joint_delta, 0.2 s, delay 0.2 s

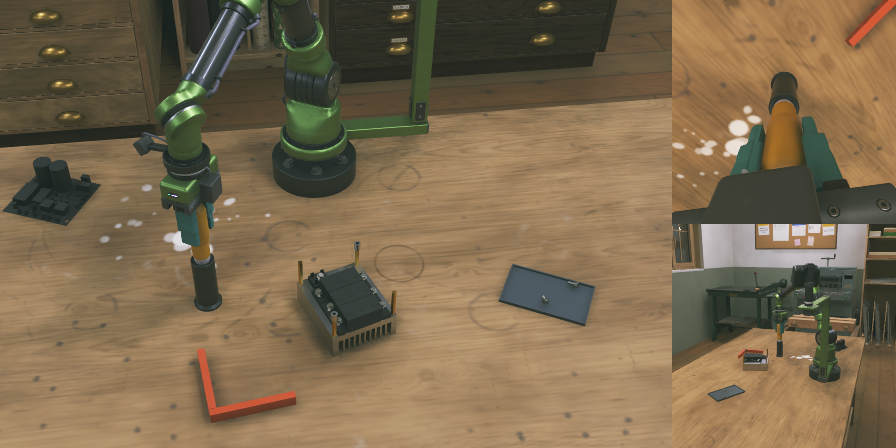R joints 30 17 -4 100 -20 75 -115, 339 -223 169, -1 1 -100, 87 -50 -2, 35. Camera 1372 -139 1070, -74 10 -66, 13 99 0

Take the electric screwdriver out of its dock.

R499487500483488532489465
